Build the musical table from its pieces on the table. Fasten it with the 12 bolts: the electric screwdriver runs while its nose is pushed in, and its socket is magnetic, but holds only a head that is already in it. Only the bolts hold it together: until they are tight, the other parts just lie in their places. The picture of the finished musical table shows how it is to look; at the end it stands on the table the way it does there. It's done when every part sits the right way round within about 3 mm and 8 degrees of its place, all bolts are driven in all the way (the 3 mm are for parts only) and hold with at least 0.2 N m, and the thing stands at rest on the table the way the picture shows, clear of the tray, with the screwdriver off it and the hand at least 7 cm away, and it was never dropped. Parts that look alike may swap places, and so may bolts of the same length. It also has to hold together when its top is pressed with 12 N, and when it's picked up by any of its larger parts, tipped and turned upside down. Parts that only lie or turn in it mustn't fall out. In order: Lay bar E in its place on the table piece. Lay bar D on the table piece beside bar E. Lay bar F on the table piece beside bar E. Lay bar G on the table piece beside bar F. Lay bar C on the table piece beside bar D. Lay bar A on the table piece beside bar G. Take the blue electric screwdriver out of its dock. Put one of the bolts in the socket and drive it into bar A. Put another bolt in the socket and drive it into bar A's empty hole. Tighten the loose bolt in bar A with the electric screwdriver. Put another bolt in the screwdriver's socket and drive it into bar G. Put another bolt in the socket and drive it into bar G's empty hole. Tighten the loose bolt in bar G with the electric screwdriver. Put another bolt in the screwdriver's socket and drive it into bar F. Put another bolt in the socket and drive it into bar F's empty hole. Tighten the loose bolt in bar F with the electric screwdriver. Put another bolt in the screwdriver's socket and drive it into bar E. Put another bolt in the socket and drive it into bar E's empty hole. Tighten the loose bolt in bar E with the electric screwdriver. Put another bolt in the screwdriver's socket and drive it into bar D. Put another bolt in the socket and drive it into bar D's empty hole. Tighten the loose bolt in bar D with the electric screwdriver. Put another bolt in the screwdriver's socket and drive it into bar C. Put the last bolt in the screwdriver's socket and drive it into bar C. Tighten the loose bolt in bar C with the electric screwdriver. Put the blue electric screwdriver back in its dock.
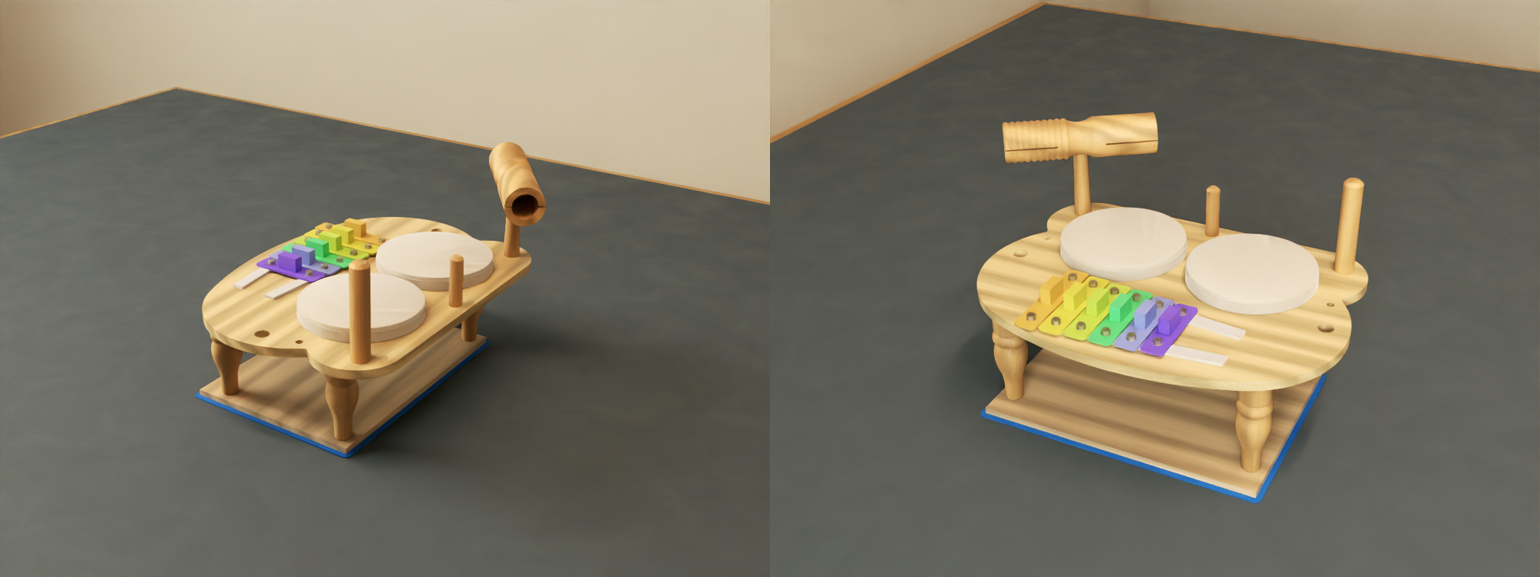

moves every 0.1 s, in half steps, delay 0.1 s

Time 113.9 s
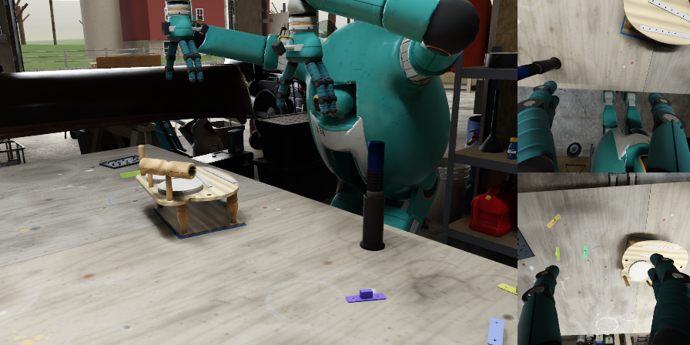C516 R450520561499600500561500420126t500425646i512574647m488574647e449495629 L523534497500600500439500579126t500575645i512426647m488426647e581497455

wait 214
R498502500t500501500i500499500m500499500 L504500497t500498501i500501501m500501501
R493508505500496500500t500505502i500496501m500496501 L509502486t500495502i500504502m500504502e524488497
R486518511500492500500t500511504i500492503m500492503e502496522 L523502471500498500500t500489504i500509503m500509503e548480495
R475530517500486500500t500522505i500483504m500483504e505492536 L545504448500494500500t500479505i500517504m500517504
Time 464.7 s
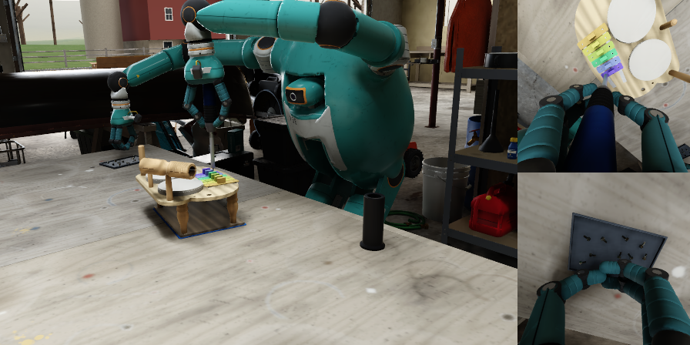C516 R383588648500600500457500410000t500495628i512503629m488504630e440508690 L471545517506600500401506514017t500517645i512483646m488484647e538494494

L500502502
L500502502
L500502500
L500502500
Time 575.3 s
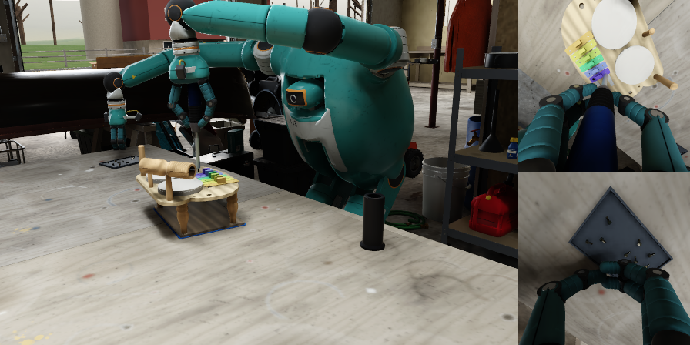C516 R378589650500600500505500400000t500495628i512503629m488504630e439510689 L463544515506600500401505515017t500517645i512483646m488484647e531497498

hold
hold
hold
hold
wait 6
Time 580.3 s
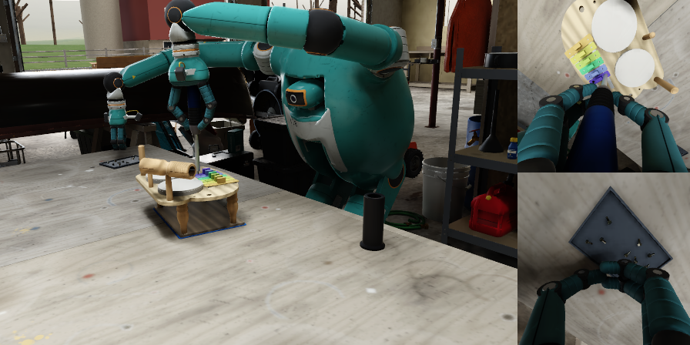C516 R378589650500600500505500400000t500495628i512503629m488504630e439510689 L463545513506600500401505515017t500517645i512483646m488484647e532497498

L501502504
L498502502
L498502500
L498502498
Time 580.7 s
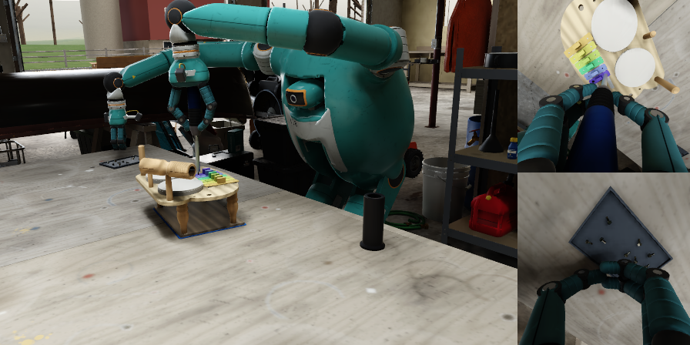C516 R378589650500600500505500400000t500495628i512503629m488504630e439510689 L462546514506600500401506515017t500517645i512483646m488484647e532498498

hold
L499500496
L502500498
L502502500
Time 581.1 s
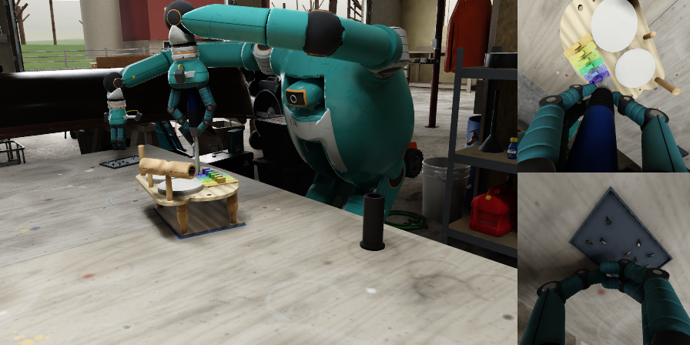C516 R378589650500600500505500400000t500495628i512503629m488504630e439510689 L462546513506600501401506515017t500517645i512483646m488484647e532498498

L502502502
L502502502500500500500
L501502504
hold
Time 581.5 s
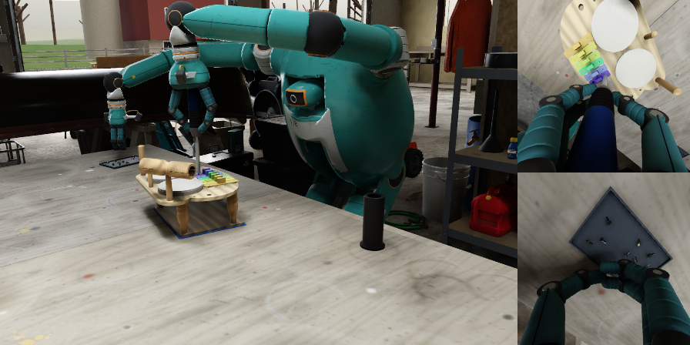C516 R378589650500600500505500400000t500495628i512503629m488504630e439510689 L463546513506600500401506515017t500517645i512483646m488484647e532498498

hold
L498502500
hold
L498500498
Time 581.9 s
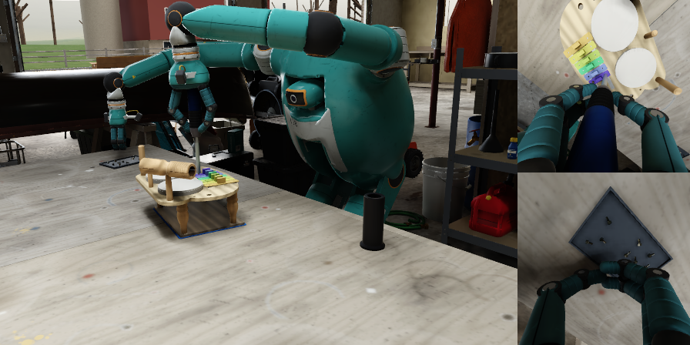C516 R378589650500600500505500400000t500495628i512503629m488504630e439510689 L463547514506600500401506515017t500517645i512483646m488484647e531498498

L497500496
hold
L501502496
L504500497
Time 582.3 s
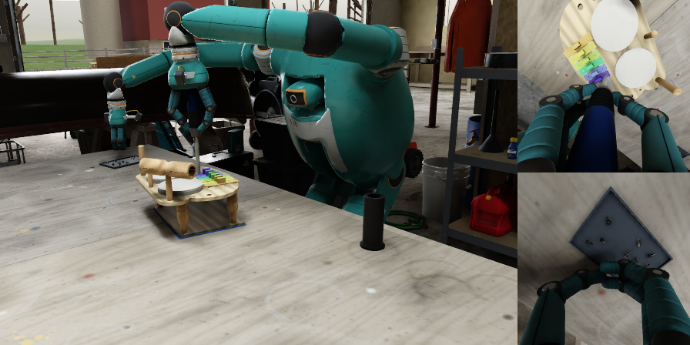C516 R378589650500600500505500400000t500495628i512503629m488504630e439510689 L462547513506600501401506515017t500517645i512483646m488484647e531498498

L504500499
L502502502
L501502504
L496500503
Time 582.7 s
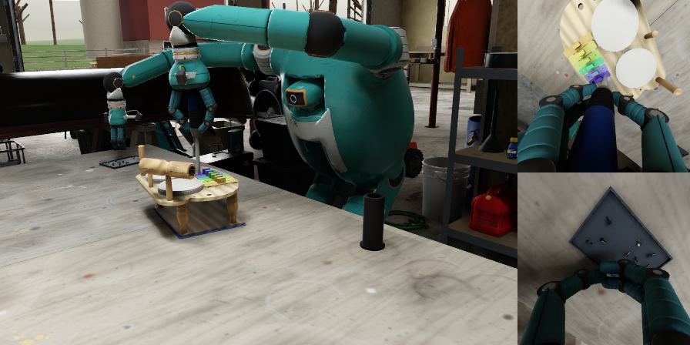C516 R378589650500600500505500400000t500495628i512503629m488504630e439510689 L463547514505600501401505515017t500518645i512483646m488484647e532498497

hold
L496500499
L495500497
L499502496
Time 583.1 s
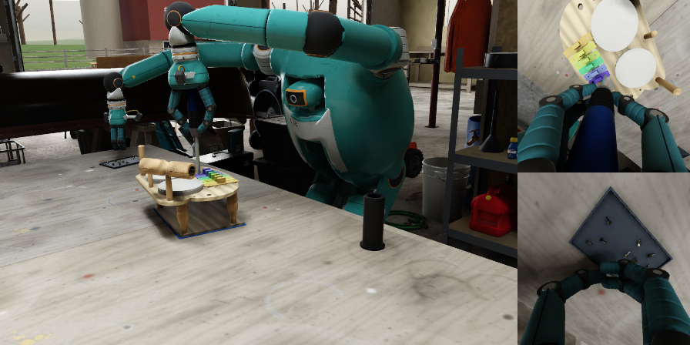C516 R378589650500600500505500400000t500495628i512503629m488504630e439510689 L462546513506600501401506515017t500517645i512483646m488484647e531498498

L501500496
L502500498
L500502500
L500502502
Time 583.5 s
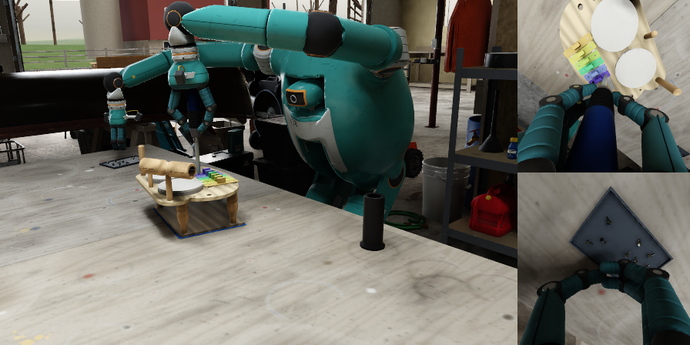C516 R378589650500600500505500400000t500495628i512503629m488504630e439510689 L462547513506600501401506515017t500517645i512483646m488484647e531498498

hold
hold
hold
Le500516500
hold
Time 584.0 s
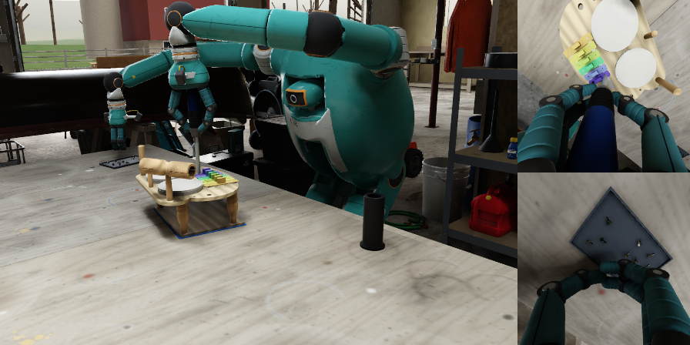C516 R378589650500600500505500400000t500495628i512503629m488504630e439509689 L463546513506600501401506515017t500517645i512483646m488484647e531500498

hold
hold
hold
hold
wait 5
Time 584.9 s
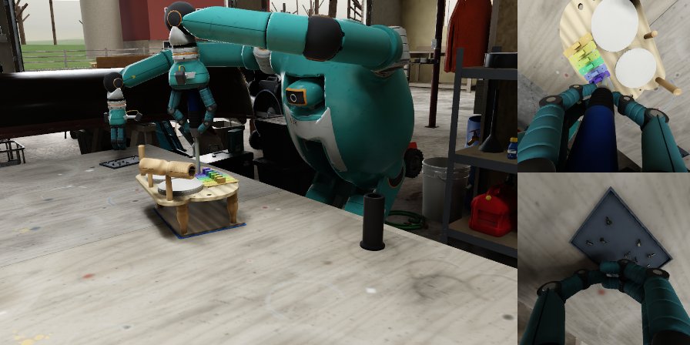C516 R378589650500600500505500400000t500495628i512503629m488504630e439509689 L463547513506600501401506515017t500517645i512483646m488484647e531500498

hold
hold
hold
hold
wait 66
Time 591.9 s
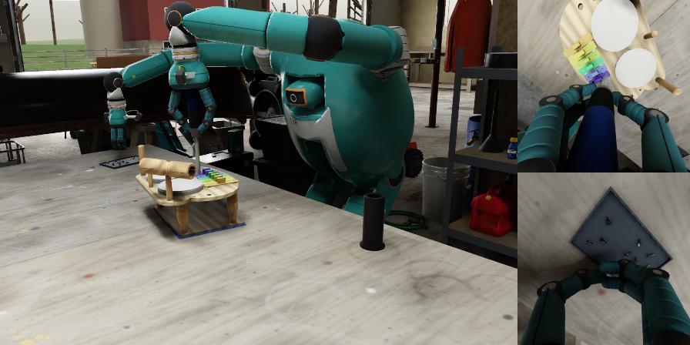C516 R378589650500600500505500400000t500495628i512503629m488504630e439509689 L463547513506600501401506515017t500517645i512483646m488484647e531500498

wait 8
Rm500499500
R502502500
R506504501 L500506500
R513510502i500501500m500500499 L500508502
R518516500t500499500i500502501m500501500 L500512502
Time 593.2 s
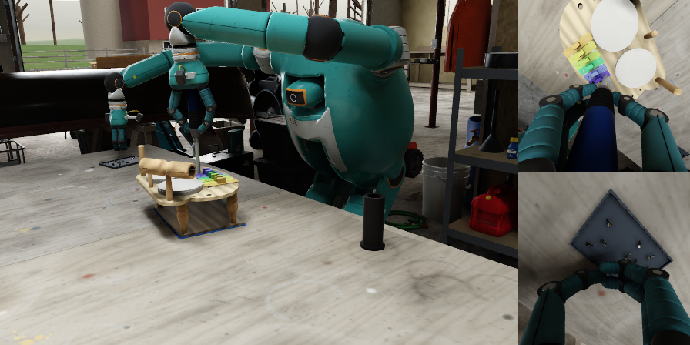C516 R380590650500600500505500400000t500495628i512504629m488504630e439509690 L463547514506600501401506515017t500517645i512483646m488484647e531500498

R520520498500502500500t500494501i500507501m500506500
R518520498t500497501i500503501m500503501 L498510502
R516518499t500494501i500506501m500506501
R514516499 L500508500
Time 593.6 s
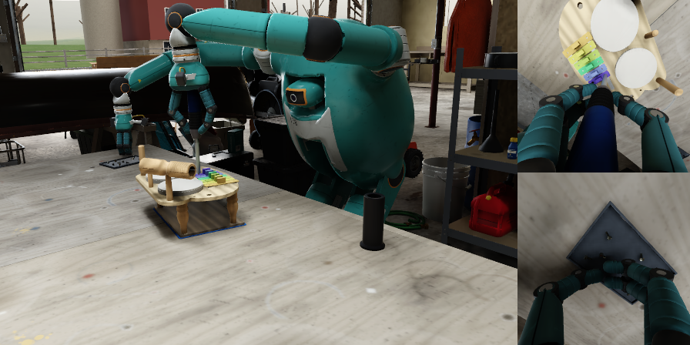C516 R384594650499600500504500400000t500491629i512508630m488508631e440509692 L463547514506600500401506514017t500517645i512483646m488484647e531501498

R510516498m500503500 L500508500
R504514499
R500510498
R498506498
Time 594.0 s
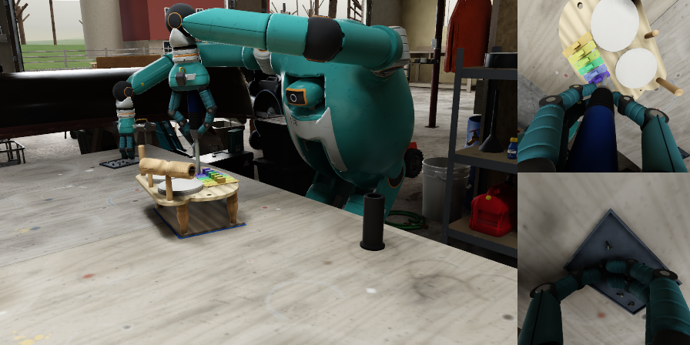C516 R385597650500600500504500400006t500487630i512511631m488511631e440510692 L463547514506600500401506515017t500517645i512483646m488484647e531501498

R498506500 L500510500
R500504500
L500508500
hold
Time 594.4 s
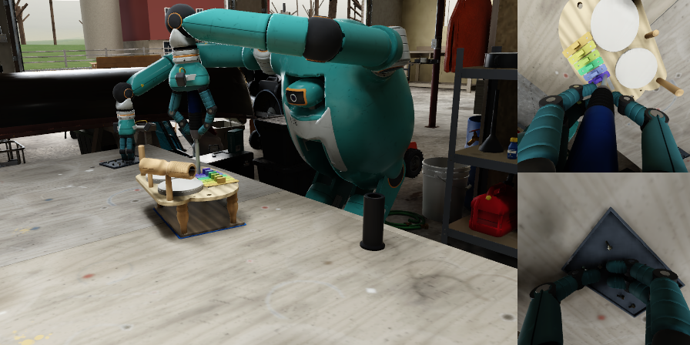C516 R385598650500600500504500400007t500487630i512511631m488511631e440510692 L463548514506600500401506515017t500517645i512483646m488484647e531501498

hold
R500502500
hold
hold
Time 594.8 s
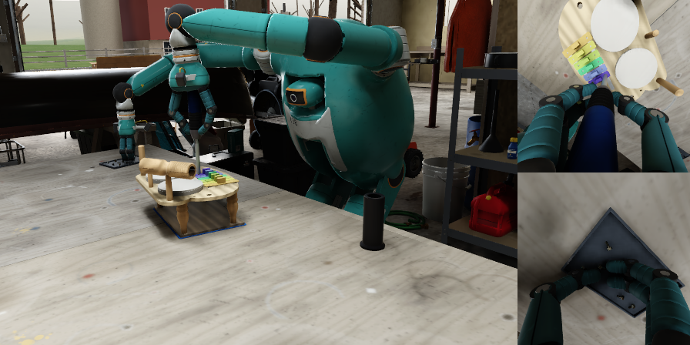C516 R385598650500600500504500400006t500487630i512511631m488511631e440511692 L463548514506600500401506515017t500517645i512483646m488484647e531501498

hold
L500508500
hold
R498500500
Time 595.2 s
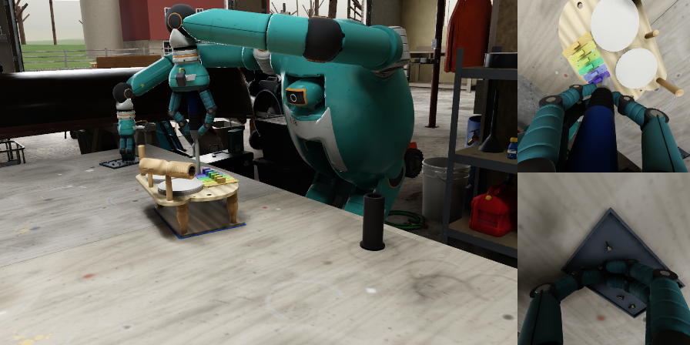C516 R385598650500600500504500400006t500487630i512511631m488511631e440511692 L463548514506600500401506515017t500517645i512483646m488484647e531501498

L500508500
R500500500
hold
L500508500
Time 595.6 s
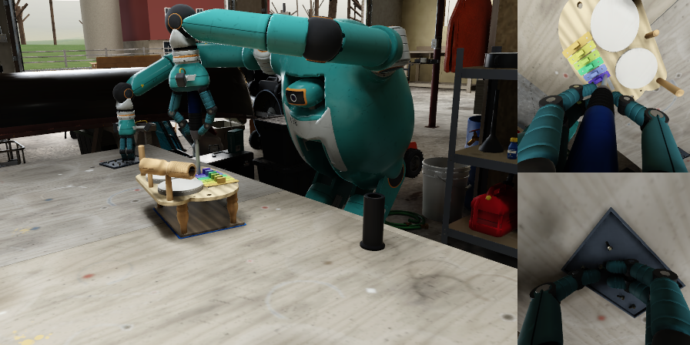C516 R385598650500600500504500400006t500487630i512511631m488511631e440510692 L463548514506600500401506515017t500517645i512483646m488484647e531501498

hold
hold
L500508500
Li500526488
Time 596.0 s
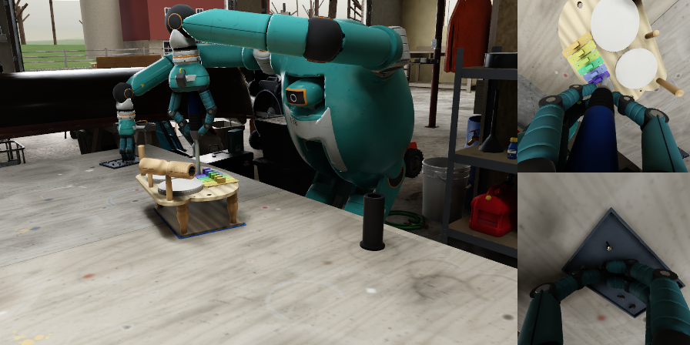C516 R385598650500600500504500400006t500487630i512511631m488511631e440510692 L463548514506600501401505514017t500517645i512482646m488484647e531501498

L500510500
hold
hold
L498508500
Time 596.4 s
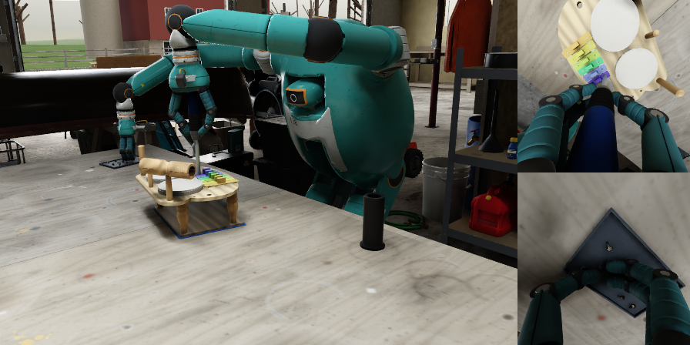C516 R385598650500600500504500400006t500487630i512511631m488511631e440510692 L463548514506600501401505515017t500517645i512482646m488484647e531501498

L498506498
L500502498
L500498498
L500494498
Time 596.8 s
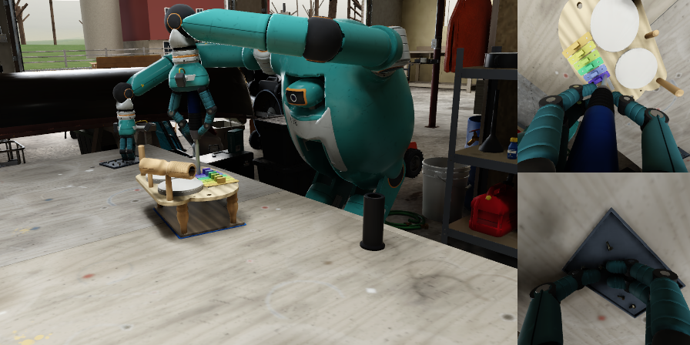C516 R385598650500600500504500400006t500487630i512511631m488511631e440510692 L462547513506600501401506515017t500517645i512482646m488484647e531501498

L500496500
hold
hold
hold
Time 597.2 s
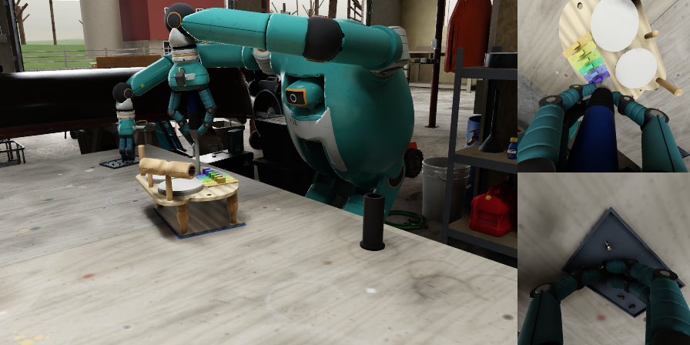C516 R385598650500600500504500400006t500487630i512511631m488511631e440510692 L462547513506600501401506515017t500517645i512482646m488484647e531501498

hold
hold
hold
hold
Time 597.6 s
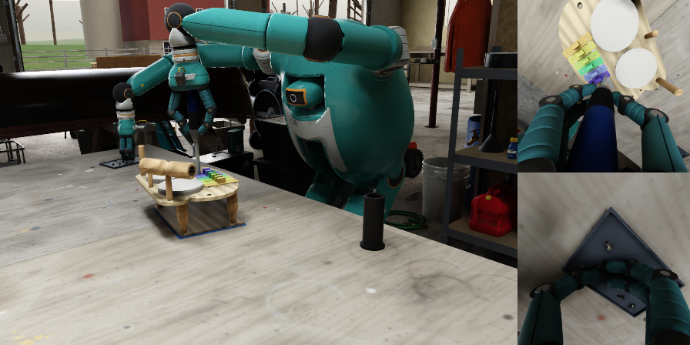C516 R385598650500600500504500400006t500487630i512511631m488511631e440510692 L462547513506600501401506515017t500517645i512482646m488484647e531501498

hold
Rt500503500i500498500m500498500
Rt500506500i500495500m500495500
Ri500495500
Rt500505500i500495500m500495500
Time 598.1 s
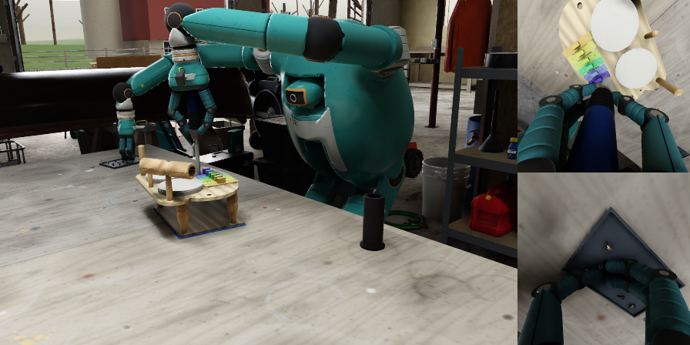C516 R385598650500600500504500400000t500491630i512509631m488509631e440510692 L462547513506600501401506515017t500517645i512482646m488484647e531501498

Rt500501499i500499499m500499499
Rt500502498i500497498m500498498
Rt500502498m500498498
Rm500498499
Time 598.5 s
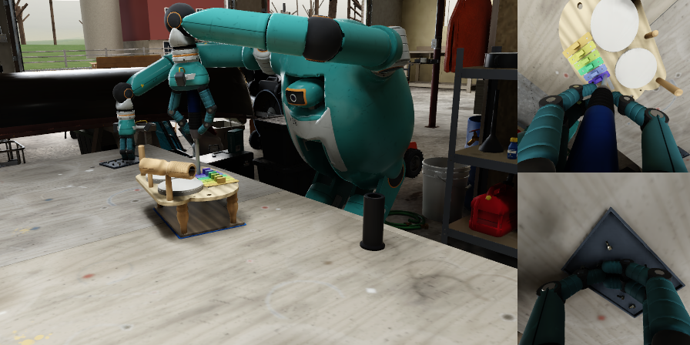C516 R385598650500600500504500400000t500494629i512505630m488506629e440510692 L462547513506600501401506515017t500517645i512482646m488484647e531501498

Rm500498500
hold
hold
R500496500
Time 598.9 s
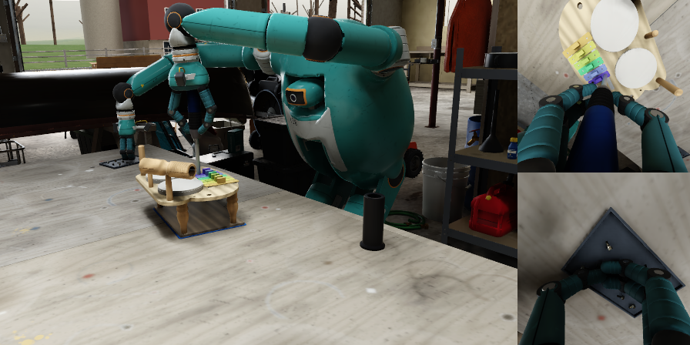C516 R385598650500600500504500400000t500494628i512505630m488504630e440510692 L462547513506600501401506515017t500517645i512482646m488484647e531501498

R500492498
R500484498
R498478502
R498476502
